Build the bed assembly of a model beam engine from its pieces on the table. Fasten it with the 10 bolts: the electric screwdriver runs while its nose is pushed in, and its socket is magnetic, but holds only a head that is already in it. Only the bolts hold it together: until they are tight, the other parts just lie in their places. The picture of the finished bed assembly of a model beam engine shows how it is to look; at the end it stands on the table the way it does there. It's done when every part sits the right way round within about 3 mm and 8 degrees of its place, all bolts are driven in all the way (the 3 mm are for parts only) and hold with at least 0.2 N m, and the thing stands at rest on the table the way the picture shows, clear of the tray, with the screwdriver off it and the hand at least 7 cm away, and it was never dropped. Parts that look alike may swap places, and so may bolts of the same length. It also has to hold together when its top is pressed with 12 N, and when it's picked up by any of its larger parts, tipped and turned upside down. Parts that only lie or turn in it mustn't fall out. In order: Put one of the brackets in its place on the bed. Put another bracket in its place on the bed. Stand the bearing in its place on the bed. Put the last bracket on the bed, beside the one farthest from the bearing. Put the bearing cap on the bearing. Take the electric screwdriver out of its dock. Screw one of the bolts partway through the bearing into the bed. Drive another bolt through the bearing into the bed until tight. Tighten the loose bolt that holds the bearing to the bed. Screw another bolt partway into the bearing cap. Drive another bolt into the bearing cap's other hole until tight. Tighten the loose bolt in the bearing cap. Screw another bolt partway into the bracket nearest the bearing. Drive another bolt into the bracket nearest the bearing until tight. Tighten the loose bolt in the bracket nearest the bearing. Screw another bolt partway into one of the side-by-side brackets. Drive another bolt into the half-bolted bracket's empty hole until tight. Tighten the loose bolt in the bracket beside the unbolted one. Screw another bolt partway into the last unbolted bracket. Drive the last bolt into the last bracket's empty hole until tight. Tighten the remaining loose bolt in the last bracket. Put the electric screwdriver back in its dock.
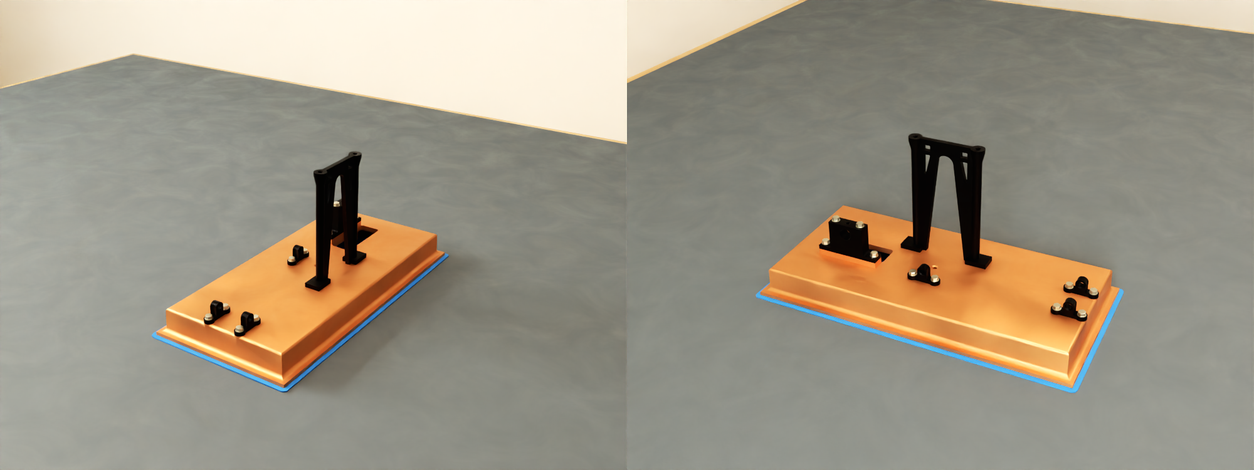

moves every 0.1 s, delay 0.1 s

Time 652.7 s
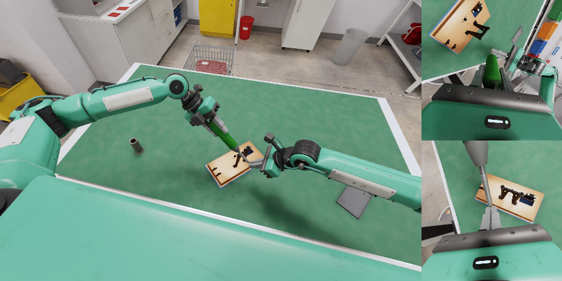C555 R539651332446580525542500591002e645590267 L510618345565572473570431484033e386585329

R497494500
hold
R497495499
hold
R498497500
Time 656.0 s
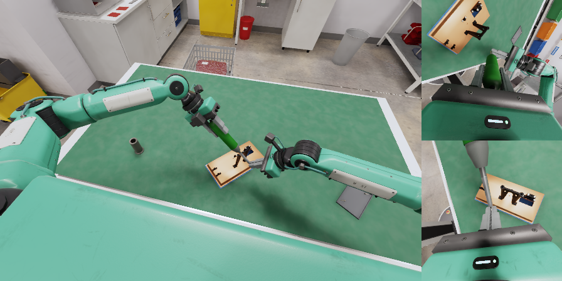C555 R539651332445579525542500591002e645590266 L510618345565571473570430484033e386586329

R505505497
R504504497
R502503497
hold
hold
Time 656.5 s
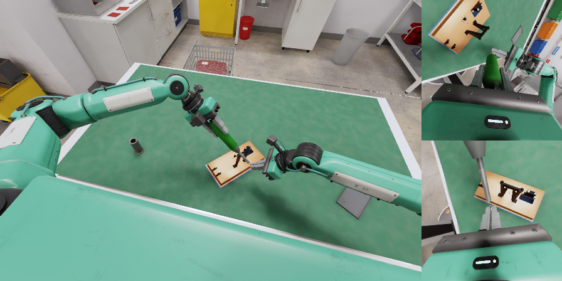C555 R541654331445580525542500591002e646590264 L510618345565571473570430484033e386586329

R500500499
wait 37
R499499499
R498497499
R497494499
R496492499
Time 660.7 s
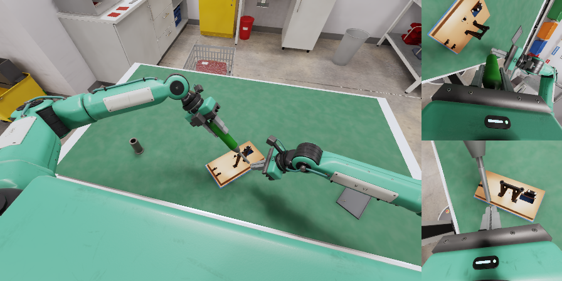C555 R541653331445580525542500591002e646590265 L510618345565571473570430484033e387586329

R495493500
R496495500
R497497500
R498497500
hold
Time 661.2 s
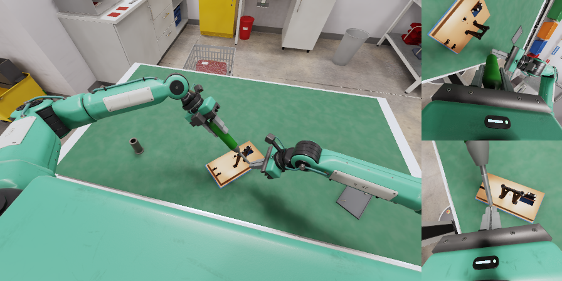C555 R540651331445580525542500591002e645590266 L510618345565571473570430484033e386585329

hold
R498498500
hold
R498498500
R498498500
R497498500
hold
